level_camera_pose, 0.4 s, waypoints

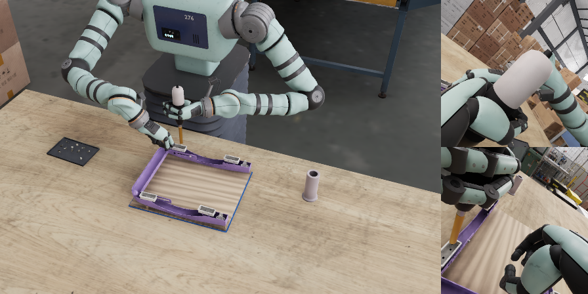R -170 1013 1203, 9 98 20, 87 2 -49, 2, tips 15 29 91, 15 50 92, 5 36 62. L -168 920 1294, -93 -2 37, 37 -5 93, 0, tips 13 -32 102, 17 -37 103, 3 -36 101. Base. Camera 1132, 0 64 77, 100 -1 0
R457753551509598520587502451002t500500500i500500500m500500500 L458730574407498537537495593000t500500500i500500500m500500500 B500500500

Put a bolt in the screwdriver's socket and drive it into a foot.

R461753549510598520587501450002 L458732574407498537537496593000t509484494i497523484m500501500
